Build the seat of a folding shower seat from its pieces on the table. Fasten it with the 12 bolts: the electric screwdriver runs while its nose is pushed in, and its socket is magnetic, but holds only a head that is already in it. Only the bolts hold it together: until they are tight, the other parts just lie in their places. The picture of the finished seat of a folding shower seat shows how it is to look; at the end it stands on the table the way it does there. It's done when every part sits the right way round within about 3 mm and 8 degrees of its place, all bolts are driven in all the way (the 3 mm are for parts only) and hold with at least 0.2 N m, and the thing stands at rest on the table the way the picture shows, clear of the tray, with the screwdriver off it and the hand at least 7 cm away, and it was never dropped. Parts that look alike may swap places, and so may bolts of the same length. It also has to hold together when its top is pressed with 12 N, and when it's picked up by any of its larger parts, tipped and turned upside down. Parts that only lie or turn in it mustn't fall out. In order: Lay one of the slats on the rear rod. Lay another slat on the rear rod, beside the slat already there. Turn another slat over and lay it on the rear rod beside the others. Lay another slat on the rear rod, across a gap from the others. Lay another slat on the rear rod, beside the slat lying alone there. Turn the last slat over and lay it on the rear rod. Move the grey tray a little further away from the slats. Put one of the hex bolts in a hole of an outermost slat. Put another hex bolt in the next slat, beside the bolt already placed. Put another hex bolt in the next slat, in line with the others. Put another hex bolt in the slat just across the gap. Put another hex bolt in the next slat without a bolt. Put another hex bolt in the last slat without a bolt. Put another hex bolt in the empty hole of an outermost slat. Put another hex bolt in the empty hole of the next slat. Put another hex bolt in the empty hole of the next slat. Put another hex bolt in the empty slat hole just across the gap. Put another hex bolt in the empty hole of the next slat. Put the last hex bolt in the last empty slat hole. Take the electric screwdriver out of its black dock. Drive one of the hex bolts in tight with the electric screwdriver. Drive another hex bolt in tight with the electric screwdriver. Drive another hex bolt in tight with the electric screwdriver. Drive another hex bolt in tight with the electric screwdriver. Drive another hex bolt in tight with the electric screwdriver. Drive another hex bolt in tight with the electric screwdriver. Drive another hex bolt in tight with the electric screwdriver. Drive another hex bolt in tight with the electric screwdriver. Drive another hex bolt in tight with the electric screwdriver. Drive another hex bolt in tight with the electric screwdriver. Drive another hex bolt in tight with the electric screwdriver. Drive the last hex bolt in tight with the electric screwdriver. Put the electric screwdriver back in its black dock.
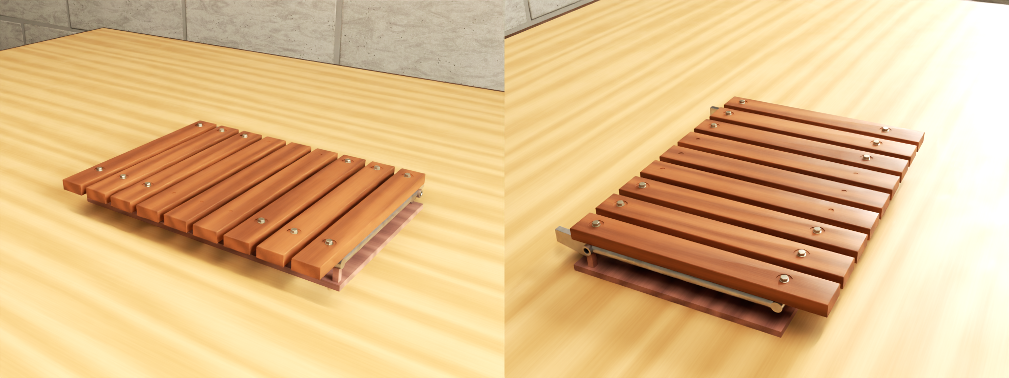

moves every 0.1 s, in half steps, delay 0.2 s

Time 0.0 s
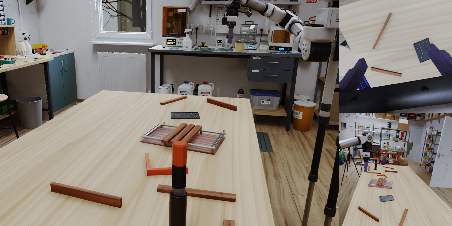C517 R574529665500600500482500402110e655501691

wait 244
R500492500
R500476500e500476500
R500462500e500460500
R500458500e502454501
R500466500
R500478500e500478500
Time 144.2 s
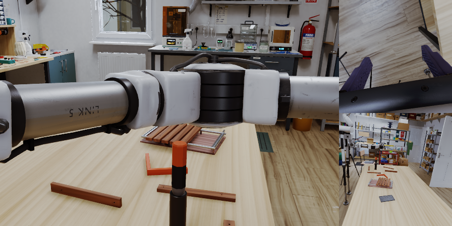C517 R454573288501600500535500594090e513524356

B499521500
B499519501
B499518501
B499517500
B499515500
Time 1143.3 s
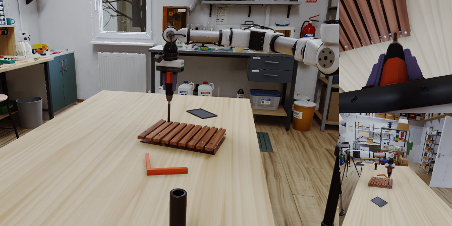C517 R497574584499600500407500538030e587519572

hold
hold
hold
hold
hold
hold
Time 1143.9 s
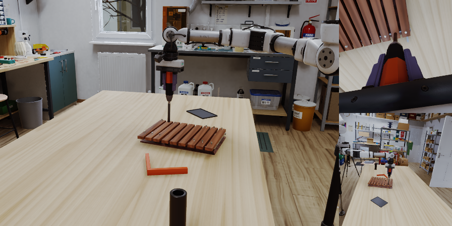C517 R497574584499600500407500538030e587519572

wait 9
R500506500
R500504500
R500498500
R502492501
R500486503
R496476505
R487468511
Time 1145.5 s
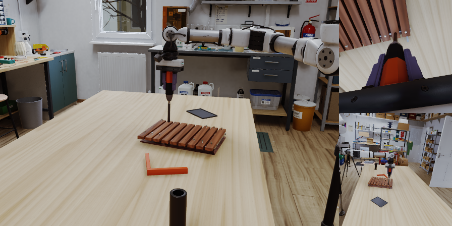C517 R497574584499600500407500538030e587518572

R475472514
R470480518
R471486516
R479490512
hold
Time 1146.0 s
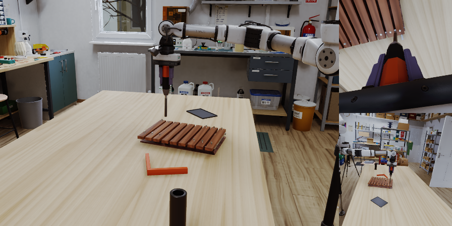C517 R492567588500600499407500538030e579516567

hold
hold
hold
hold
hold
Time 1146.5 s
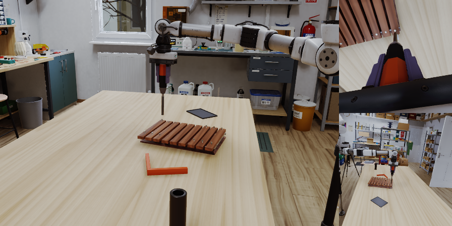C517 R490567589500600500407500538030e578515566

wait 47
R500500500
R498502499
R498504496
R499506494
R499506494
R500508497
R500508497
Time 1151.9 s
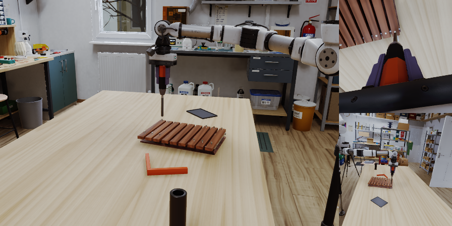C517 R490569588500600500407500538030e578516566

R501508498
R500508500
R500508500
R500506500
hold
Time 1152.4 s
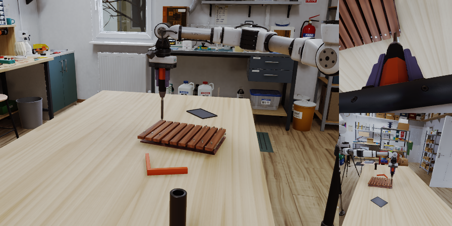C517 R489571587500600500407500538030e578518566

hold
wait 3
R500504500
R501504498
hold
R502502501
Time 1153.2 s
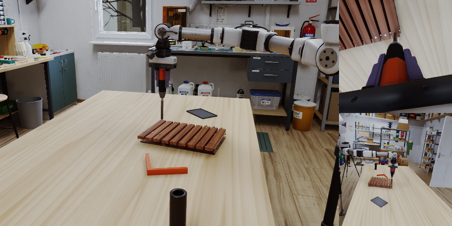C517 R490571587499600500407500538030e578518567

hold
R500502503
R499502502
hold
R498504499
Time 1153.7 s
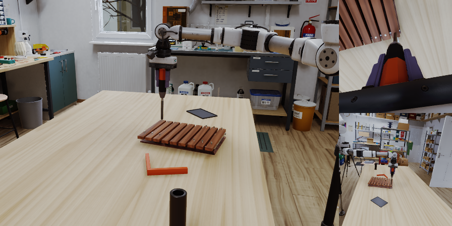C517 R490571588499600500407500538030e578518566

hold
R500504497
hold
hold
hold
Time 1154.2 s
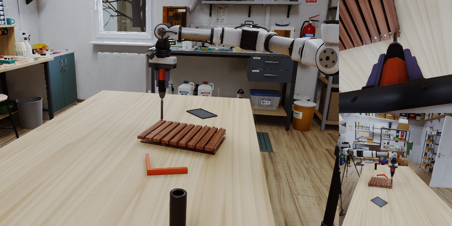C517 R489572587499600500407499538030e578518566

hold
hold
hold
hold
hold
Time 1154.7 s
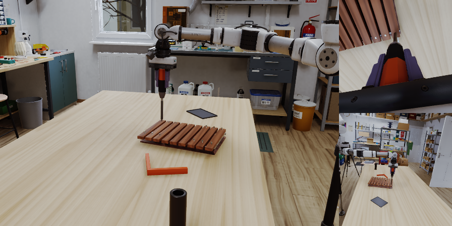C517 R489572587499600500407499538030e578518566

hold
hold
hold
hold
hold
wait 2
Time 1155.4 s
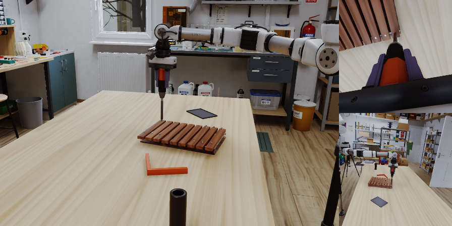C517 R489571587499600500407499538030e578518566

hold
hold
hold
hold
hold
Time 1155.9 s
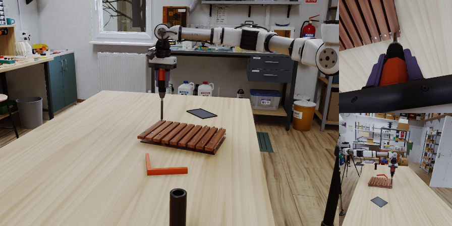C517 R489571587499600500407499538030e578518566

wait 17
R500506500
hold
R497506500
hold
R498506499
hold
hold
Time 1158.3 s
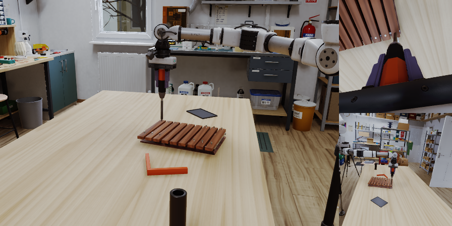C517 R489572587500600500407500538030e577518566

R498506499
hold
hold
hold
hold
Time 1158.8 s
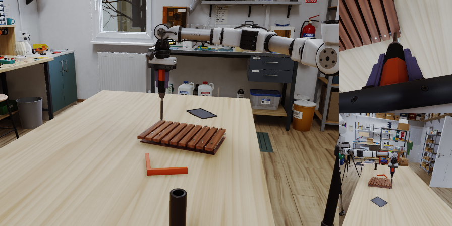C517 R489572587500600500407500538030e577518566

hold
hold
hold
hold
hold
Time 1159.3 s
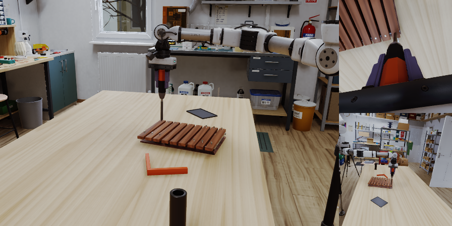C517 R489572587500600500407500538030e577518566

hold
hold
hold
hold
hold
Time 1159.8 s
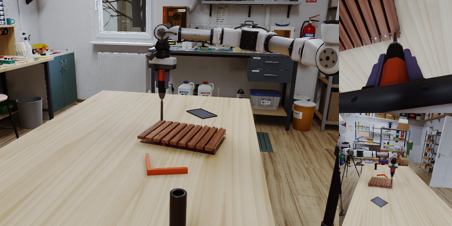C517 R489572587500600500407500538030e577518566

hold
hold
R500502500
R500500500
hold
R502498501
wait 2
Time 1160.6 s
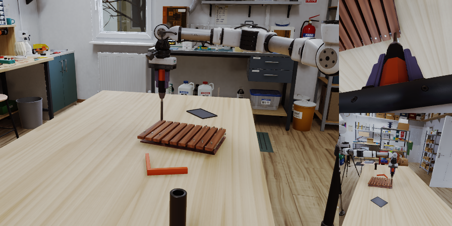C517 R489572587500600500407500538030e578518566

R500498500
hold
hold
hold
hold
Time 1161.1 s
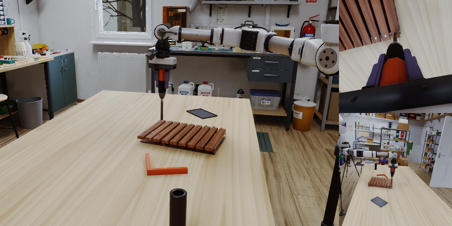C517 R489572587500600500407500538030e578518566

hold
hold
hold
hold
hold
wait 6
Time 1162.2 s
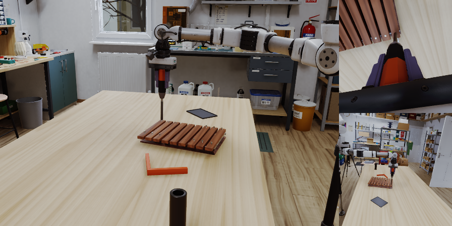C517 R489572587500600500407500538030e578518566

hold
hold
hold
hold
hold
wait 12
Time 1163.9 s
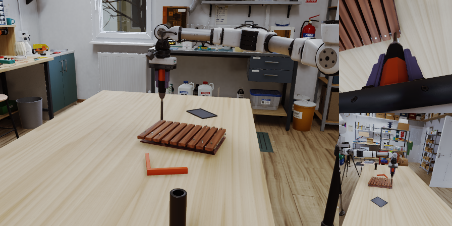C517 R489572587500600500407500538030e578518566

hold
R500500500
hold
R500502500
R500504500
R499506502
hold
R499506502
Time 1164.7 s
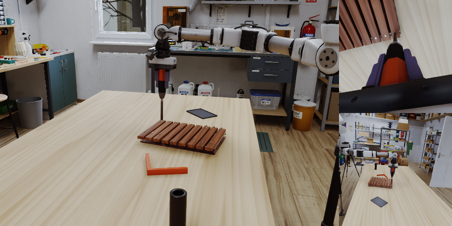C517 R489572587500600500407500538030e577518566

R499506502
hold
R500506503
hold
hold
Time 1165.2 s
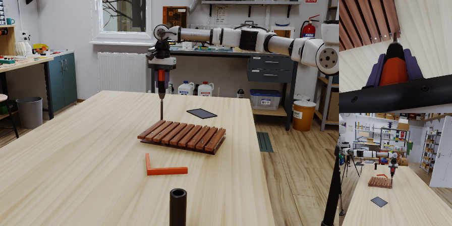C517 R489572587500600499407500538030e577518566

hold
R502506501
hold
hold
hold
R500508500
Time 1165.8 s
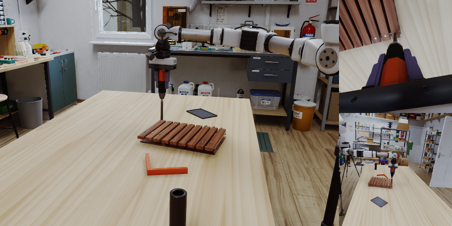C517 R489572587499600499407500538030e578518566

hold
R500508500501500498500
hold
hold
R500508500
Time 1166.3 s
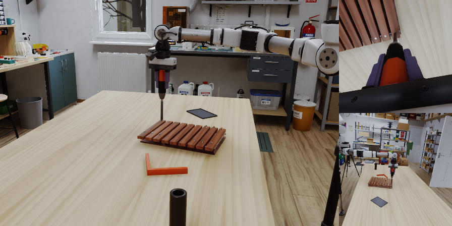C517 R489573587500600500407500538030e577518566

hold
hold
R502508501
hold
R500510500
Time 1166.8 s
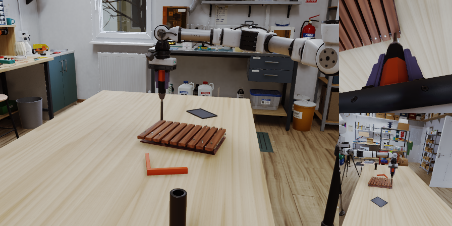C517 R489573587500600500407500538030e577518566

hold
hold
hold
hold
R500510500
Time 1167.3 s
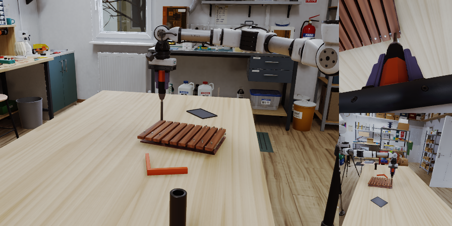C517 R489573587500600500407500538030e577519566

hold
hold
R502508501
hold
hold
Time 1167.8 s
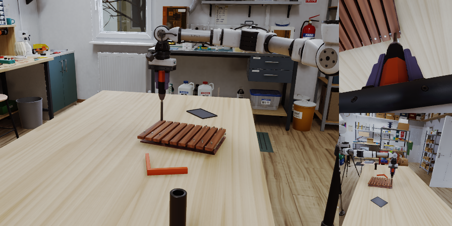C517 R489573587500600500407500538030e577519566

R500508500
hold
R500510500
hold
hold
